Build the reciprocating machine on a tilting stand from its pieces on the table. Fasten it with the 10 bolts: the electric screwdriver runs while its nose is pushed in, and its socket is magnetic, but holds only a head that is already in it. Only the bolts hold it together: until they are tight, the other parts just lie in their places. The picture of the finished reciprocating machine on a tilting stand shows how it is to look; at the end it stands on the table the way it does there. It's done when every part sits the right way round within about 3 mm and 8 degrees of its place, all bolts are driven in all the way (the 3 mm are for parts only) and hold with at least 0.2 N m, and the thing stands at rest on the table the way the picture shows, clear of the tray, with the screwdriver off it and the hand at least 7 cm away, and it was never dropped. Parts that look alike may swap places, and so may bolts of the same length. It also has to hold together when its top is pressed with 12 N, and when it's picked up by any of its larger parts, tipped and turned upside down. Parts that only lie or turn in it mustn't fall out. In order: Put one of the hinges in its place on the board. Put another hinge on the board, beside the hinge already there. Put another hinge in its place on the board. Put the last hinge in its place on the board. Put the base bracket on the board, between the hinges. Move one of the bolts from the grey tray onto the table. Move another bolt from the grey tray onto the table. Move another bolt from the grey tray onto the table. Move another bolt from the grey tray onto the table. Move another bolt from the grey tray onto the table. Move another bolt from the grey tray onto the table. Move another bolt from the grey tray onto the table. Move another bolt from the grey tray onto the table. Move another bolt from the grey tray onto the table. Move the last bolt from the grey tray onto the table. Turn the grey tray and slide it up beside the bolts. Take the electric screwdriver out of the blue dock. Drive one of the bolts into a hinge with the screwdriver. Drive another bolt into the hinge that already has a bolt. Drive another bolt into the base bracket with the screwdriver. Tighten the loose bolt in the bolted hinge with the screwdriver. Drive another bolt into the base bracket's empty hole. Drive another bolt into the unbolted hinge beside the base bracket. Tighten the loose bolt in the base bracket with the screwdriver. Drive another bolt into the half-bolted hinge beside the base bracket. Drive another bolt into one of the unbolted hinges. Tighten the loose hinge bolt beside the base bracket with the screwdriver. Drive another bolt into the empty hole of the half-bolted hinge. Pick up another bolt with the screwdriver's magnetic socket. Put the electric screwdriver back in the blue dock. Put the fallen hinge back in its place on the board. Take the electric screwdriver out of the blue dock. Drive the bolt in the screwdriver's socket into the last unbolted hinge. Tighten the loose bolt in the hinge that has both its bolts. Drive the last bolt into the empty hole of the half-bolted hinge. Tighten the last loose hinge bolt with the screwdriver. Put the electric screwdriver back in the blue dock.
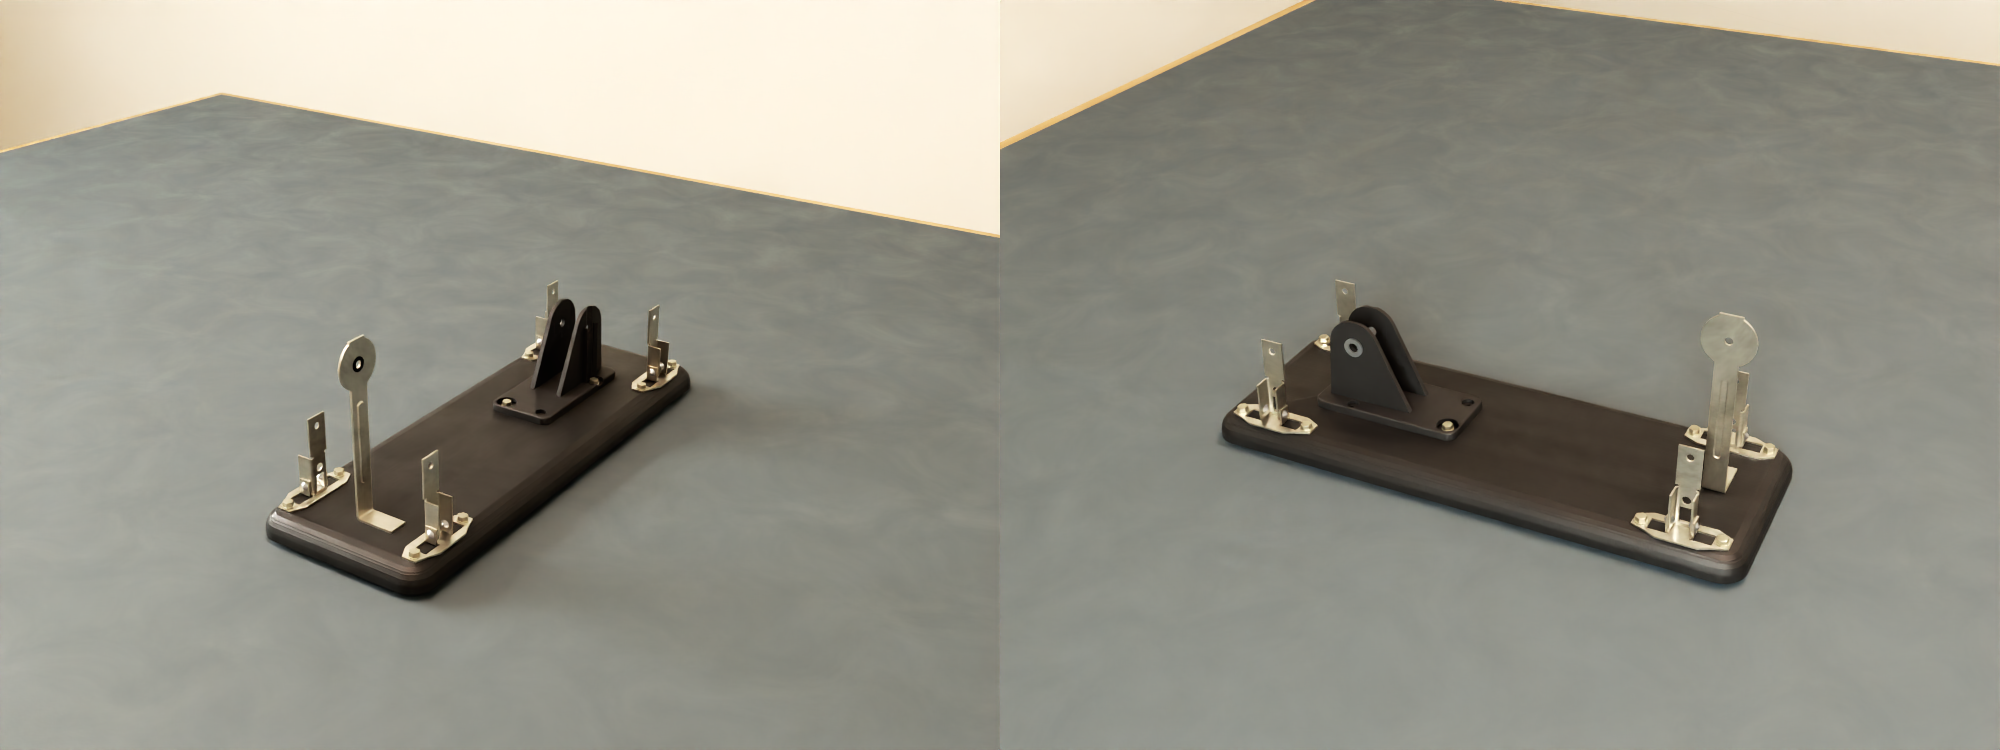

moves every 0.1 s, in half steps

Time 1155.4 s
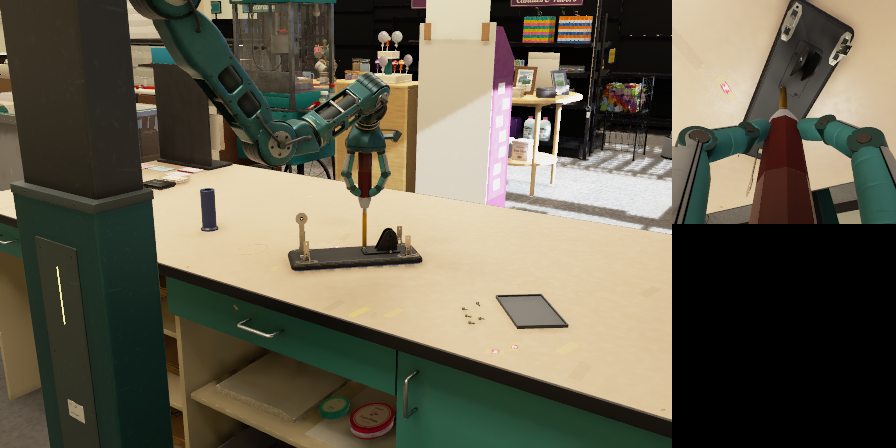C517 R517593634497600498506498400024t500479651i518511651m484509651e467555582

Ri481476484m516479487
Ri481476484m516479487
Ri481476484m516479487
Ri481476484m516479487
Ri481476484m516479487
Ri481476484m516479487
Ri481476484m516479487
Ri481476484m516479487
Ri481476484m516479487
R500498500i481476484m516479487
Ri481476484m516479487
R500500500i481476484m516479487
R500502500i481476484m516479487
R500506500i480476484m516479487
R498506499i480476484m516479487
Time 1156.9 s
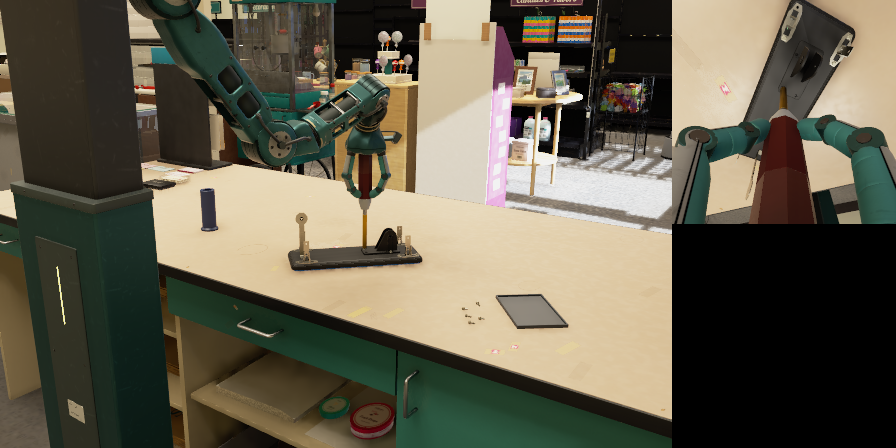C517 R517594634497600498506498400024t500479651i518511651m484509651e467555582

R498506499i481476484m516479487
R498510499i481476484m516479487
R500512500i481476484m516479487
R500512500i481476484m516479487
R500512500i481476484m516479487
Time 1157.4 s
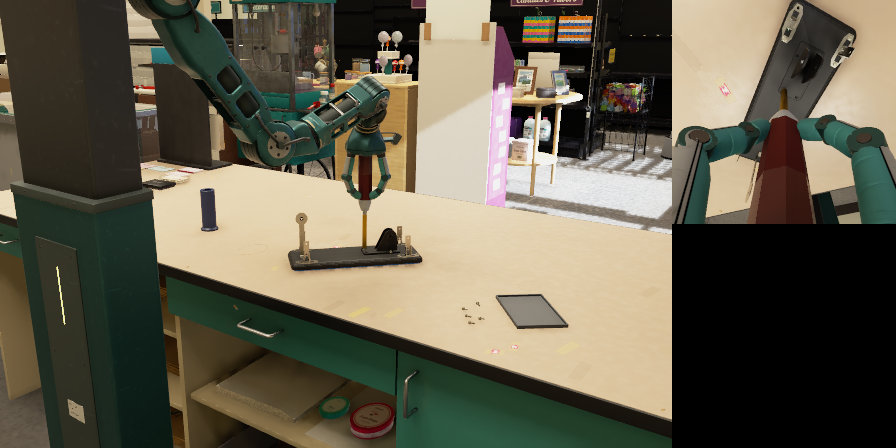C517 R517595634498600499506499400024t500479651i518511651m484509651e467555582

R497510501i481476484m516479487
Ri481476484m516479487
Ri481476484m516479487
Ri481476484m516479487
R497506497i481476484m516479487
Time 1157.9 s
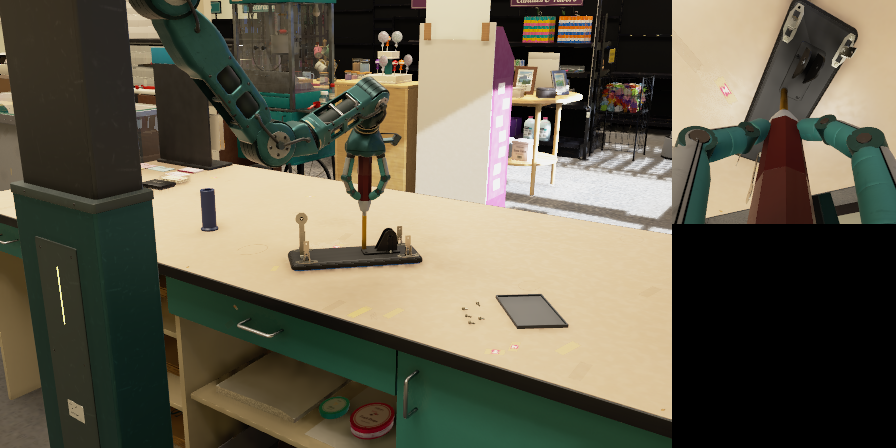C517 R517595634497600498506499400024t500479651i518511651m484509651e467556582

Ri481476484m516479487
R501506496i481476484m516479487
Ri481476484m516479487
Ri481476484m516479487
R502506501i481476484m516479487
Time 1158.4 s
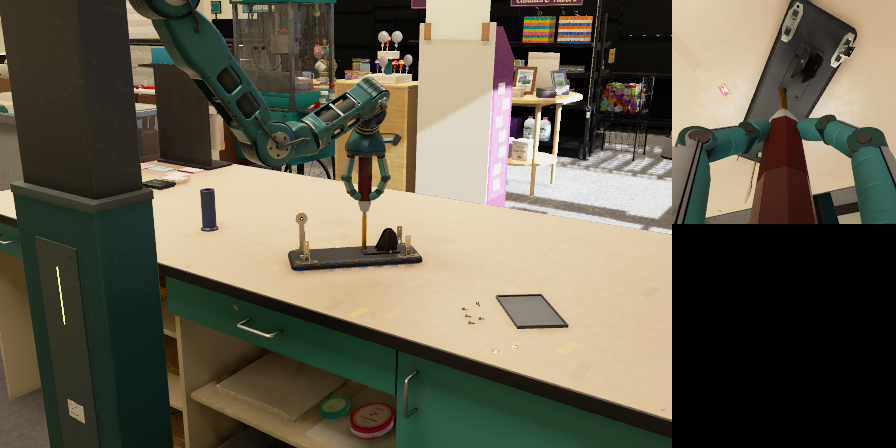C517 R517595634497600499506499400024t500479651i518511651m484509651e467556582

Ri481476484m516479487
R500506500i481476484m516479487
R498506499i481476484m516479487
R498508499i481476484m516479487
Ri481476484m516479487
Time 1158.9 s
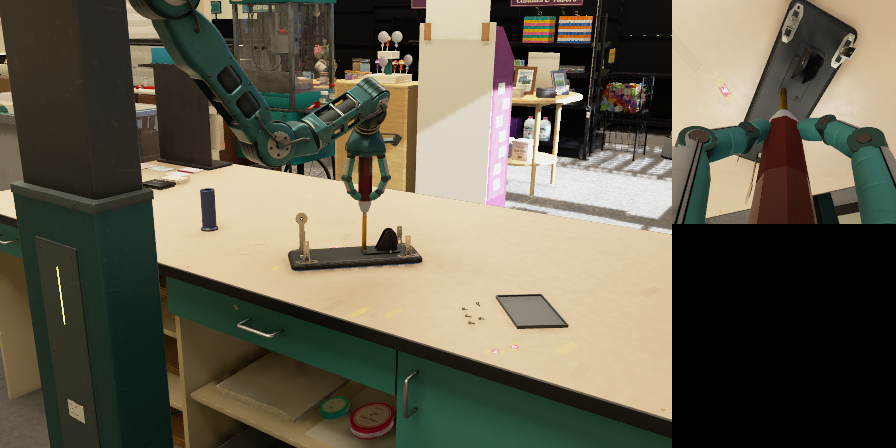C517 R517595634497600499506499400024t500479651i518511651m484509651e467556582

R498508499i481476484m516479487
R498510499i481476484m516479487
Ri481476484m516479487
Ri481476484m516479487
R500510500i481476484m516479487
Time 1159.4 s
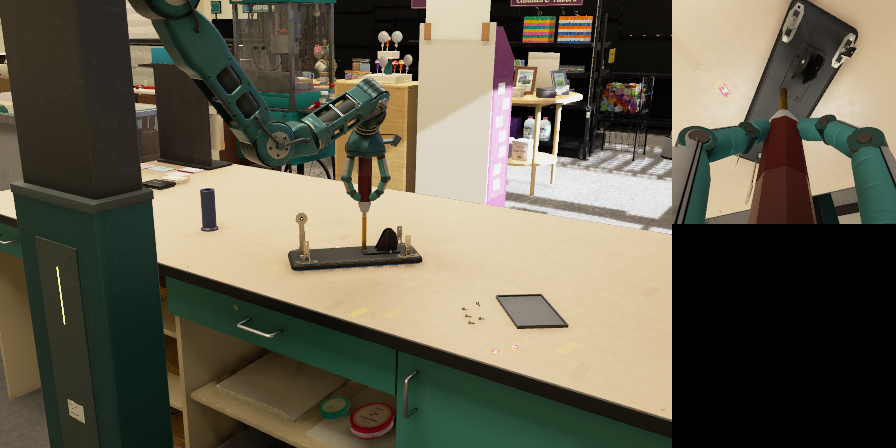C517 R517596634497600499506499400024t500479651i518511651m484509651e466556582

Ri481476484m516479487
R499510497i481476484m516479487
Ri481476484m516479487
Ri481476484m516479487
Ri481476484m516479487
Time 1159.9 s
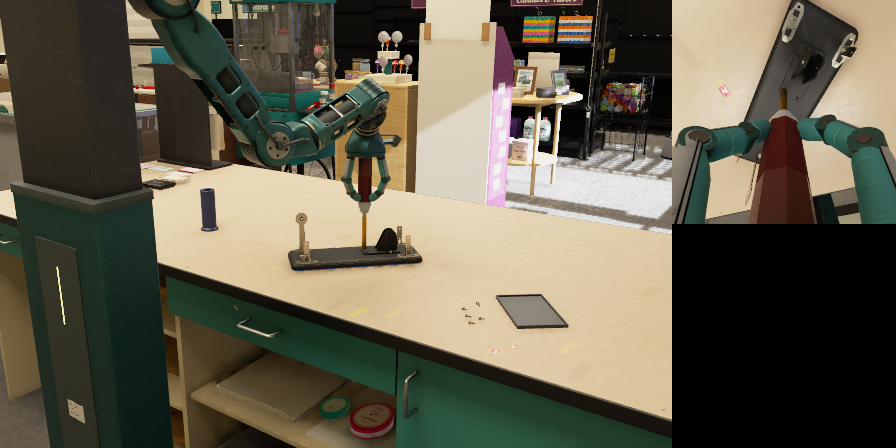C517 R517596634498600499506499400024t500479651i518511651m484509651e466556582

Ri481476484m516479487
Ri481476484m516479487
Ri480476484m516479487
Ri480476484m516479487
Ri480476484m516479487
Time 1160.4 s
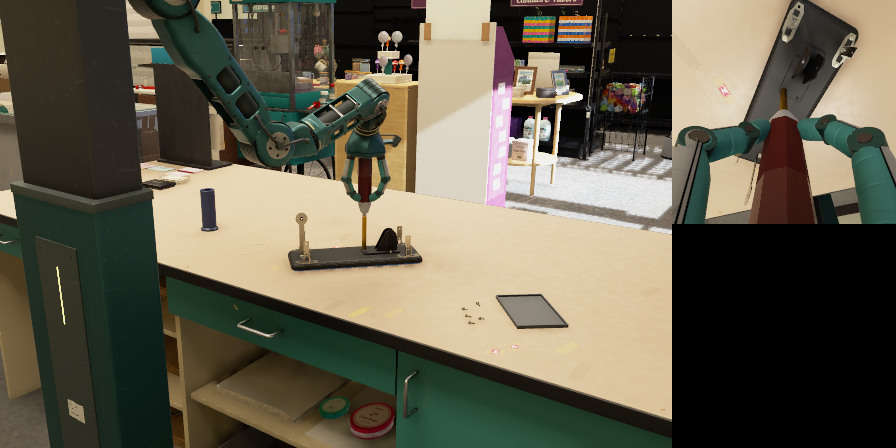C517 R517596634497600499506499400024t500479651i519511651m484509651e466556582

Ri480476484m516479487
Ri480476484m516479487
Ri480476484m516479487
Ri480476484m516479487
Ri480476484m516479487
Ri480476484m516479487
Ri480476484m516479487
Ri480476484m516479487
Ri480476484m516479487
Ri480476484m516479487
Ri480476484m516479487
Ri480476484m516479487
Ri480476484m516479487
Ri480476484m516479487
Ri480476484m516479487
Ri480476484m516479487
Ri480476484m516479487
Ri480476484m516479487
Ri480476484m516479487
Ri480476484m516479487
Ri480476484m516479487
Ri480476484m516479487
Ri480476484m516479487
Ri480476484m516479487
Ri480476484m516479487
Ri480476484m516479487
Ri480476484m516479487
Ri480476484m516479487
Ri480476484m516479487
Ri480476484m516479487
Ri480476484m516479487
Ri480476484m516479487
Ri480476484m516479487
Ri480476484m516479487
Ri480476484m516479487
Ri480476484m516479487
Ri480476484m516479487
Ri480476484m516479487
R500494500i480476484m516479487
R499470497i480476484m516479487
R502458475505498498500i480476484m516479487
R506458441515494493500i480476484m517479487
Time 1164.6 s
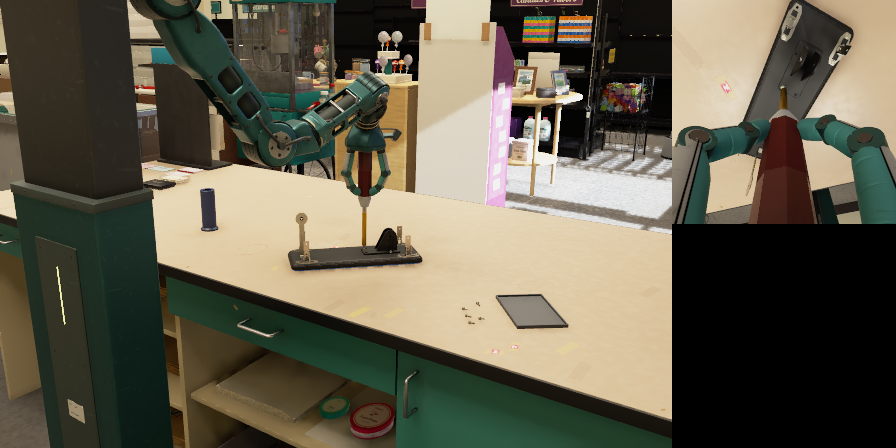C517 R517591632498600500507500400024t500479651i519511651m484509651e467556581

R507478407520490490500i480476484m516479487
R509498391526490488500i480476484m516479487
R510506387529492485500i480476484m517479487
R512504388530496481500t500526486i480476484m517479487
R510506395527502478500i480476484m517479487
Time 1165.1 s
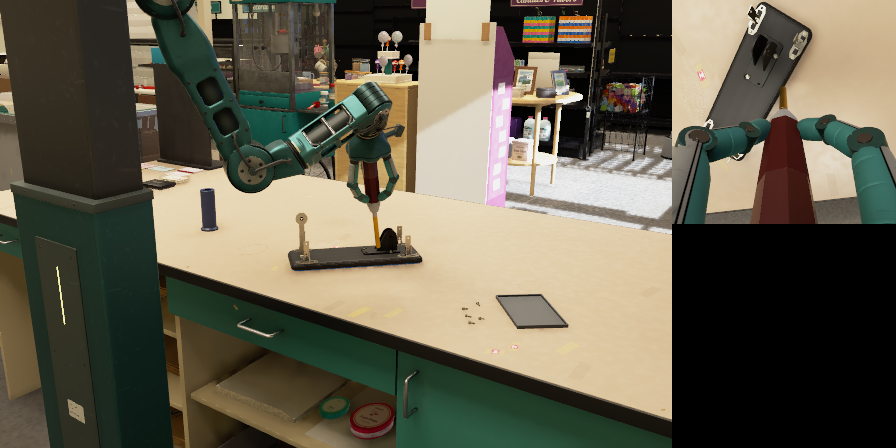C517 R520589605511596525515523404024t500479651i519511651m484509651e457564562

R505514402524508475500i480476484m517479486
R503520408523512472500i480476484m517479486
R504522412521514471500i480476484m517479486
R504526417517516470500i480476484m517479486
R505530419514520471500i480476484m517479486
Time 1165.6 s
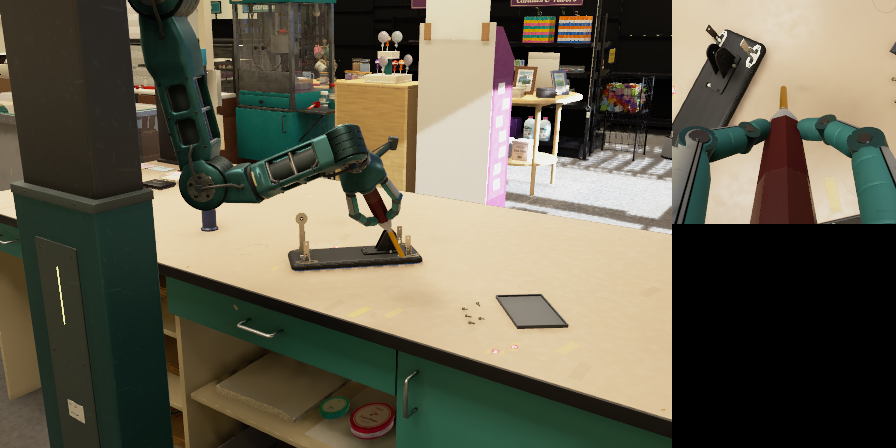C517 R523594581538583542513539409024t500479651i519511651m484509651e440569553

R504534423512522472500i480476484m517479486
R505536427510522472500i480476484m517479486
R505536432506524470500i480476484m517479486
R505538432504526470500i480476484m517479486
R504538434504528472500i480476484m517479486
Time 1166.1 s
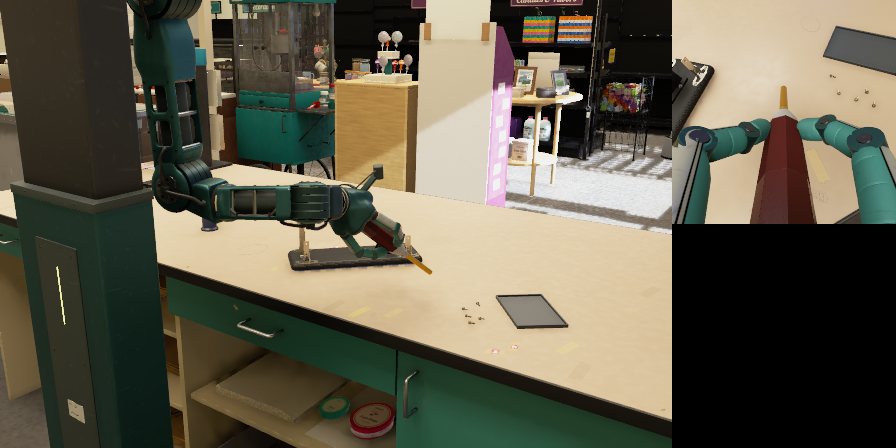C517 R525603561567564537506546411024t500479651i519511651m484509651e428570554

R503540437500528475500i480476484m517479486
R502540439498530476500i480476484m517479486
R504542440498530476500i480476484m517479486
R504538446497528478500i480476484m517479486
R506534453496524482500i480476484m517479486
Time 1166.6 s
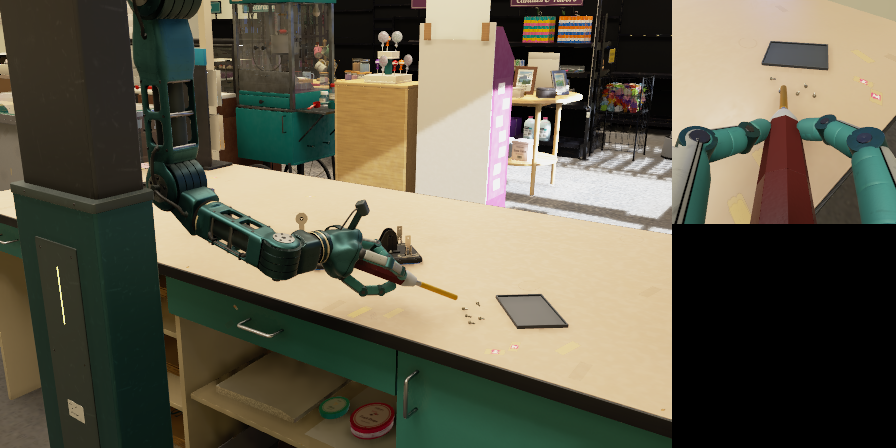C517 R527613545587546517492547412024t500479651i518511651m484509651e426570556

R507532469496518488500i480476484m517479486
R510532484498510493500i480476484m517479486
R508522496i480476484m517479486
R504508499i480476484m517479486
Ri480476484m517479486
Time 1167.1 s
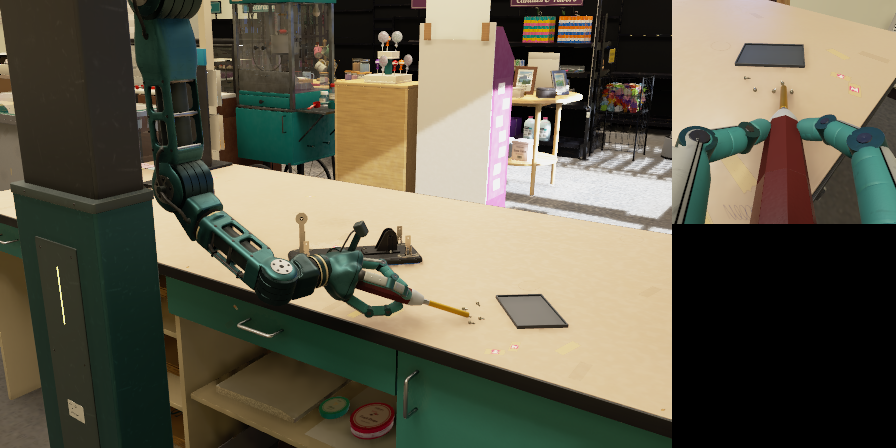C517 R529620540591540509488546412024t500479651i518511651m484509651e429570553

Ri480476484m517479486
Ri480476484m517479486
Ri480476484m517479486
Ri480476484m517479486
Ri480476484m518479486
Ri480476484m518479486
Ri480476484m518479486
Ri480476484m518479486
Ri480476484m518479486
Ri480476484m518479486
Ri480476484m518479485
Ri480476484m518479485
Ri480476484m518479485
Ri480476484m518479485
Ri480476484m518479485
Ri480476484m518479485
Ri480476484m518479485
Ri480476484m518479485
Ri480476484m518479485
Ri480476484m518479485
Ri480476484m518479485
Ri480476484m518479485
Ri480476484m518479485
Ri480476484m518479485
Ri480476484m518479485
Ri480476484m518479485
Ri480476484m518479485
Ri480476484m518479485
Ri480476484m518479485
Ri480476484m518478485
Ri480476484m518478485
Ri480476484m518478485
R504500501i480476484m518478485
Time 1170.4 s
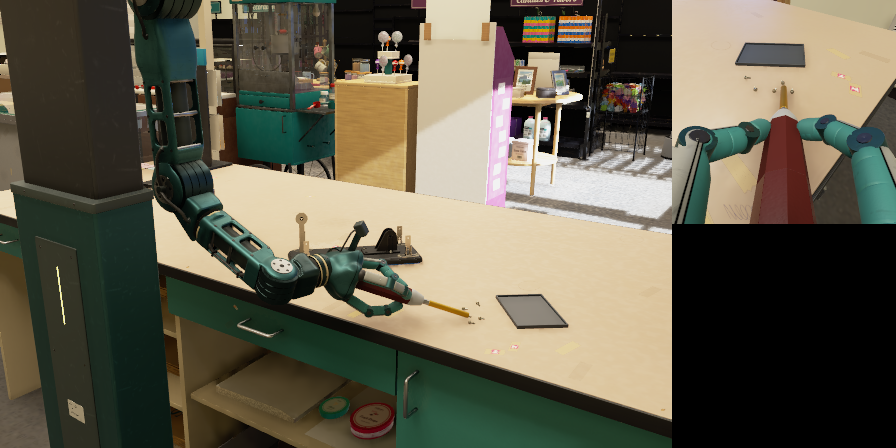C517 R529620540591541509488546412024t500479651i518511651m484509651e429570553

R518500502499500502500i480476484m518478485
R528500504501500504500i480476484m518478485
R529500502i480476484m518478485
R525498502t499525486i480476484m518478485
R520498503i480476484m518478485
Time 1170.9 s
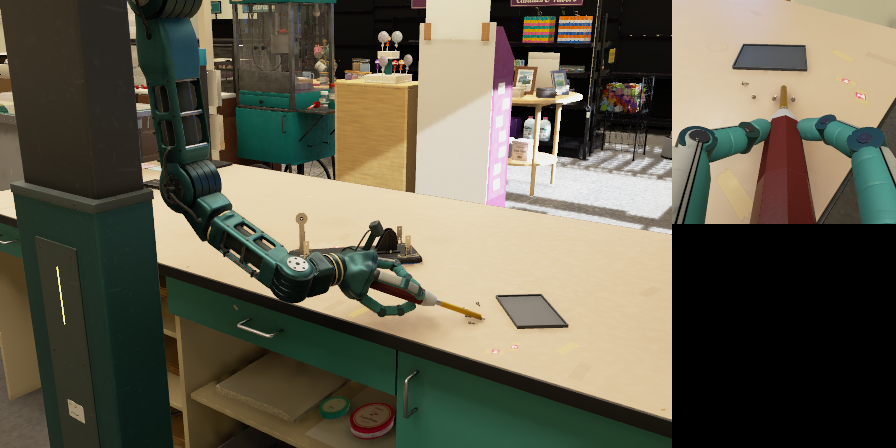C517 R536620541590543509487546412024t500479651i518511651m484509651e433570551

R520496503i480477484m518478485
R520498503i480477484m518478485
R518500502i480477485m518478485
R519498500i480477485m518478485
R519498500i480477485m518478485
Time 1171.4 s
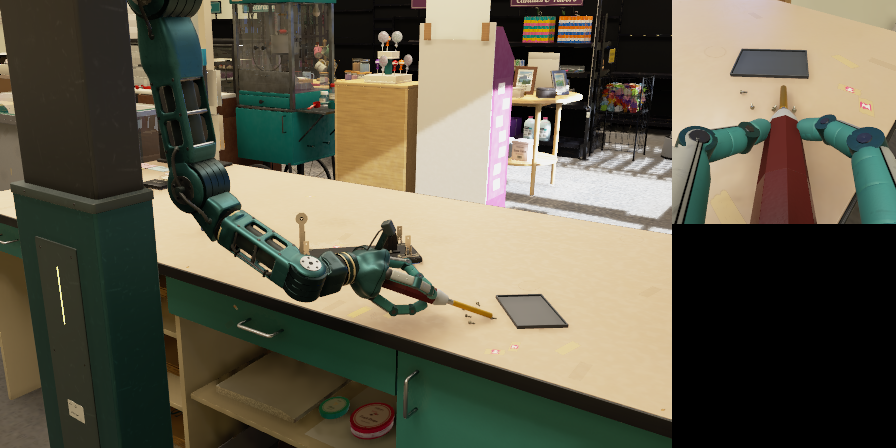C517 R541620541590543509487546412024t500479651i518511651m484509651e438569549

R520498503i480477485m518478485
R520498503i480477485m518478485
R518498502i480477485m518478485
R516498502i480477485m518478485
Ri480477485m518478485
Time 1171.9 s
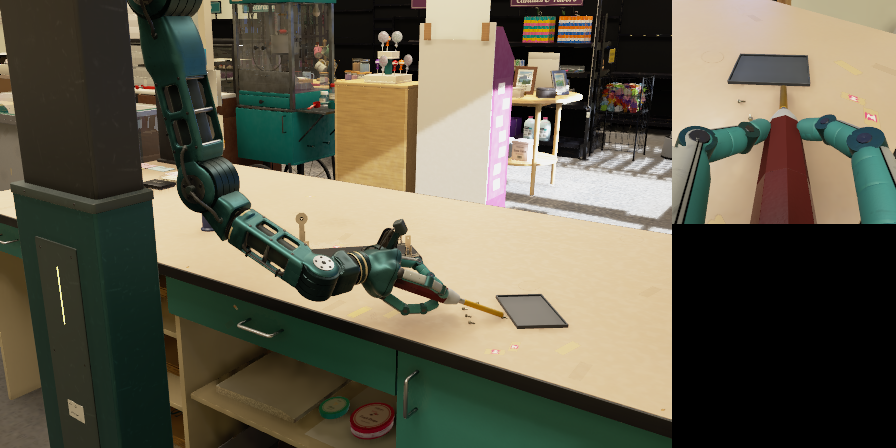C517 R546620542590543509487546412024t500479651i518511651m484509651e442568547

R498498499i480477485m518478485
R488498498i480477485m518478485
R477500498i480477485m518478485
R473502499i480477485m518478485
R475502500i480477485m518478485
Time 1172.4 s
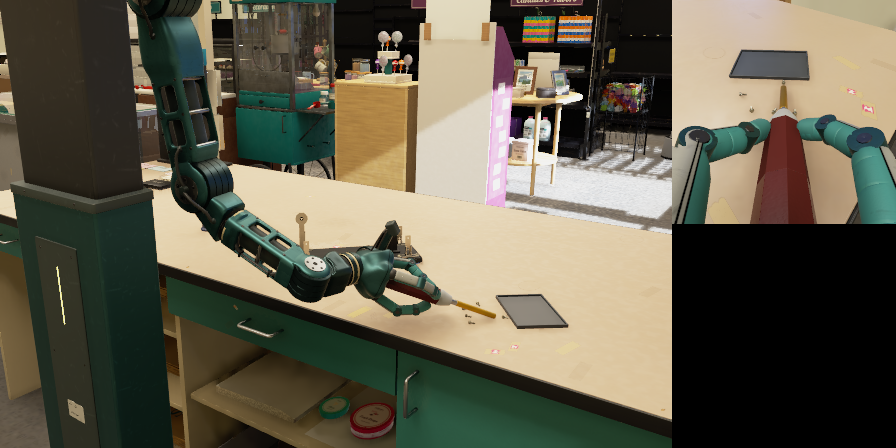C517 R542621542590543509487546412024t500479651i518511651m484509651e439569548

R487502500i480477485m518478485
R498504499i480477485m518478485
R504502499i480477485m519478485
R506500500i480477485m519478485
R506500500i480477485m519478485
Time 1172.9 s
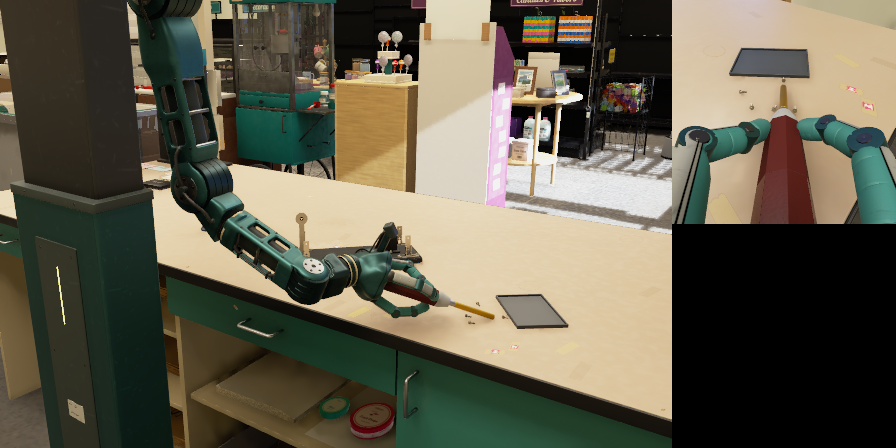C517 R542621542590542509487546412024t500479651i518511651m484509651e439569548

R504498501i480477485m519478485
Ri480477485m519478485
R500498500i480477485m519478485
Ri480477485m519478485
Ri480477485m519478485
Ri480477485m519478485
Ri480477485m519478485
Ri480477485m519478485
Ri480477485m519478485
Ri480477484m519478484
Ri480477484m519478484
Ri480477485m519478485
Ri480477485m519478485
Ri480477485m519478484
Ri480477485m519478484
Ri480477485m519478484
Ri480477485m519478484
Ri480477485m519478484
Ri480477485m519478484
Ri480477485m519478484
Ri480477485m519478484
Ri480477485m519478484
Ri480477485m519478484
Ri480477485m519478484
Rt499525487i480477485m519478484
Rt499525487i480477485m519478484
Ri481477485m519478484
Ri481477485m519478484
Ri481477485m519478484
Ri481477485m519478484
Ri481477485m519478484
Ri481477485m519478484
Ri481477485m519478484
Ri481477485m519478484
Ri481477485m519478484
Ri481477485m519478484
R502500501i481477485m519478484
R504500499i481477485m519478484
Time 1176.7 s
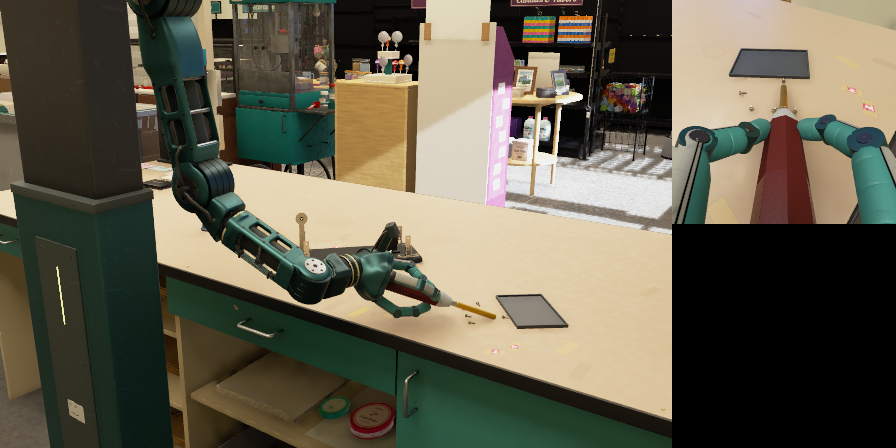C517 R543622542590543509487546412024t500479651i518511651m484509651e440569548

R508500501i481477485m519478484
R513498500i481477485m519478484
R513498500i481477485m519478483
R508498501i481477485m519478483
R506500502i481477485m519478483
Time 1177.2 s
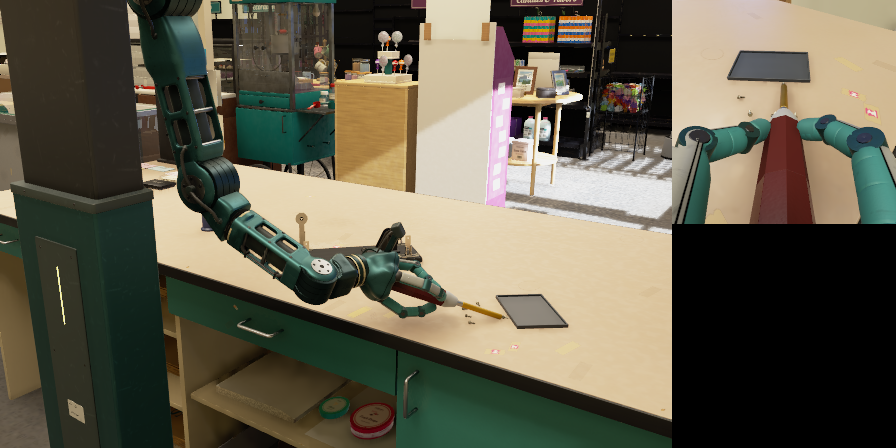C517 R545622542590542509487546412024t500479651i518511651m484509651e442568547

R506498500i481477485m519478484
R504498499i481477485m519478484
R504498499i481477485m519478484
R504498499i481477485m519478484
R506498500i481477485m519478483
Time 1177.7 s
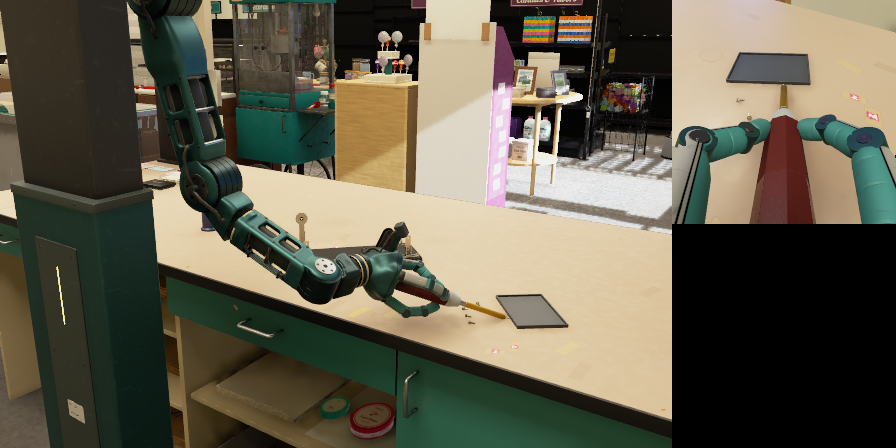C517 R547621542590542509487546412024t500479651i518511651m484509651e444568546

Ri481477485m519478483
Ri481477486m519478484
Ri481477485m519478484
R499498502i481477485m519478484
R494496500i481477485m519478484
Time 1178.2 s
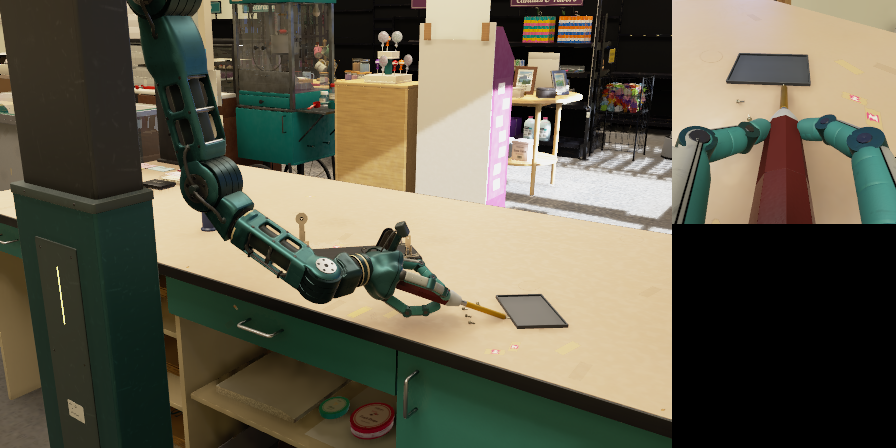C517 R547621542590542509487546412024t500479651i518511651m484509651e444568546

R487494500i481477485m519478484
R483494500t499525486i481477485m519478484
R484494498t499525486i481477485m519478484
R484496498i481477485m519478484
R488498498i481477485m519478484
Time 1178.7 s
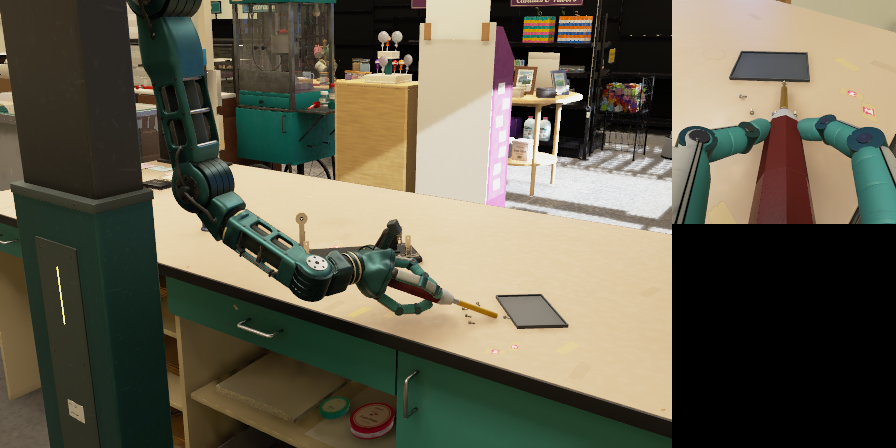C517 R543620542590543509487546412024t500479651i518511651m484509651e440569548

R494498500i481477485m519478484
Ri481477485m519478484
Ri481477485m519478484
Ri481477485m519478484
Ri481477485m519478484
Ri481477485m519478484
Ri481477485m519478484
Ri481477485m519478484
Ri481477486m519478484
Ri481477486m519478484
Ri481477485m519478484
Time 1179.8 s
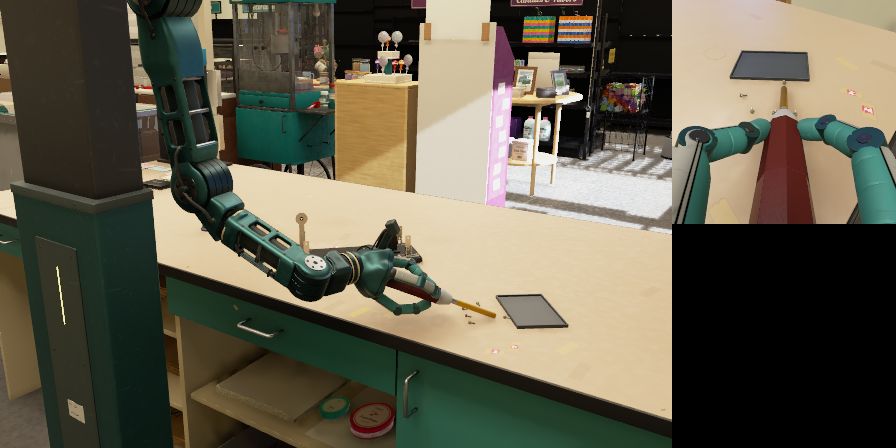C517 R543620542590543509487546412024t500479651i519511651m484509651e439569548

Rt499525486i481477485m519478484
Rt499525486i481477485m519478484
Rt499525486i481477485m519478484
Rt499525486i481477485m519478484
Rt499525486i481477485m519478484
Rt499525486i481477485m519478484
Rt499525486i481477485m519478484
Rt499525486i481477485m519478484
Rt499525486i481477485m519478484
Rt499525486i481477485m519478484
Rt499525486i481477485m519478484
Rt499525486i481477485m519478484
Rt499525486i481477485m519478484
Rt499525486i481477485m519478484
Rt499525486i481477485m519478484
Rt499525486i481477485m519478484
Rt499525486i481477485m519478484
Rt499525486i481477485m519478484
Rt499525486i481477485m519478484
Rt499525486i481477485m519478484
Rt499525486i481477485m519478484
Rt499525486i481477485m519478484
Rt499525486i481477485m519478484
Rt499525486i481477485m519478484
R496500499498498499500t499525486i481477485m519478484
R493502495490494499500t499525486i481477485m519478484
R492504493488494498500i481477485m519478484
R496504494492496499500i481477485m519478484
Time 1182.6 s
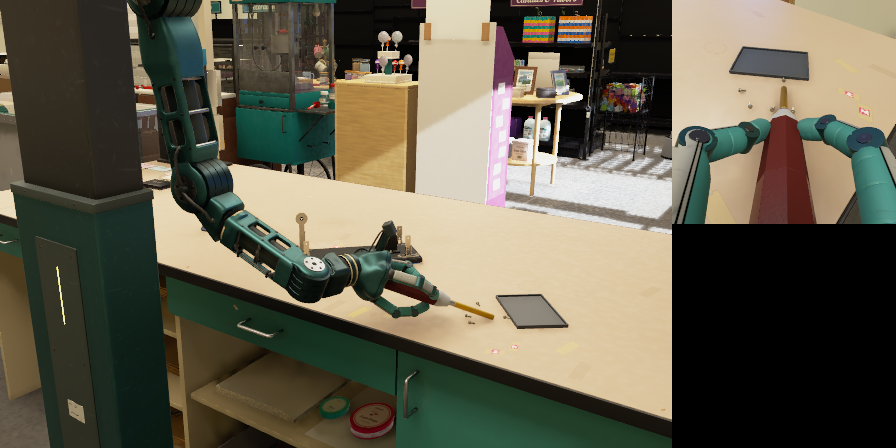C517 R541621541590542509490541409024t500479651i518511651m484509651e439569548

R500504500i481477485m519478484
R504502501i481477485m519478484
R506500500i481477486m519478484
R506498500i481477486m519478484
R504498499i481477486m519478484
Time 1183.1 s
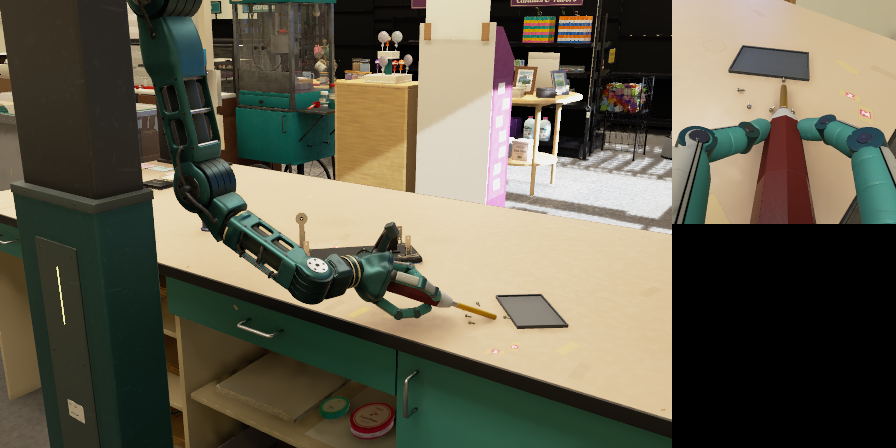C517 R543622541590542509491540409024t500479651i518511651m484509651e441569547

R502498501i481477486m519478484
Ri481477486m519478484
Ri481477486m519478484
Ri481477486m519478484
Ri481477486m519478484
Ri481477486m519478484
Ri481477486m519478484
Ri481477486m519478484
Ri481477486m519478484
Ri481477486m519478484
Ri481477486m519478484
Ri481477486m519478484
Ri481477486m519478484
Ri481477486m519478484
Ri481477486m519478484
Ri481477486m519478484
Ri481477486m519478484
Ri481477486m519478484
Ri481477486m519478484
Rt499525487i481477486m519478484
Rt499525487i481477486m519478484
Ri481477486m519478484
Ri481477485m519478483
Ri481477485m519478483
Ri481477486m519478484
Ri481477486m519478484
Ri481477486m519478484
Ri481477485m519478483
Ri481477485m519478483
Ri481477486m519478484
Ri481477486m519478484
Ri481477486m519478484
Ri481477485m519478483
Ri481477485m519478483
Ri481477486m519478484
R504498499i481477486m519478484
R508498501i481477486m519478484
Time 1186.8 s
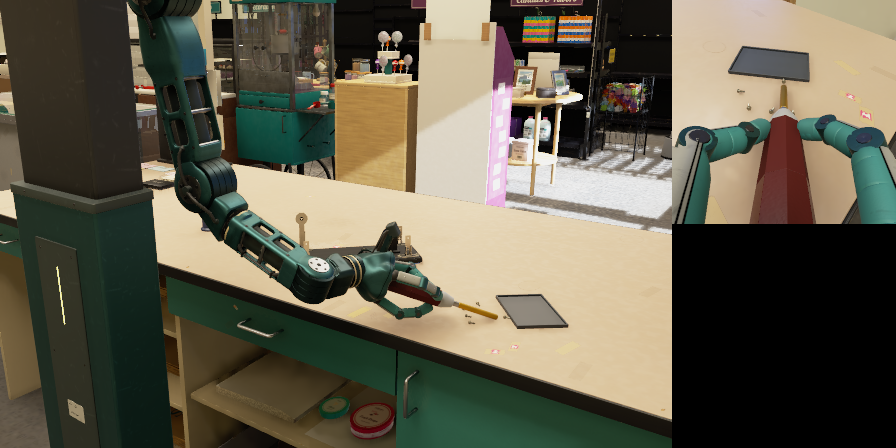C517 R544621541590542509491540409024t500479651i518511651m484509651e441569547

R512498502i481477485m519478483
R512500502i481477485m519478483
R511500500i481477486m519478484
R509498499i481477486m519478484
R506498500i481477486m519478484
